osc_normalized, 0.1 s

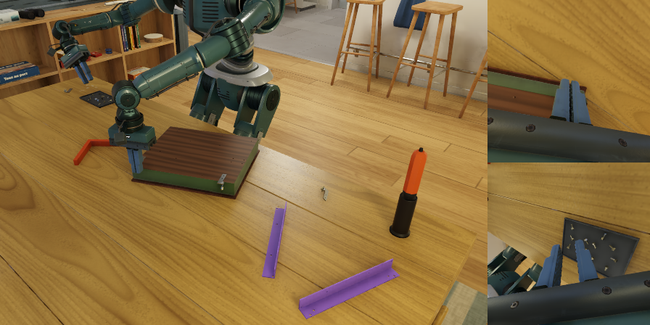R 358 -409 96, 0 59 -80, 34 -76 -56, 20. L 600 238 69, 1 1 -100, 43 -90 0, 2. Base. Camera 1113 1070 661, -64 -56 -52, -66 75 0

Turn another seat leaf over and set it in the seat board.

[-0.006, -0.147, -0.028, -0.131, -0.044, 0.080, 0.63, 0.000, -0.001, -0.008, 0.000, 0.000, 0.000, 1.00, 0.000, 0.000, 0.000]
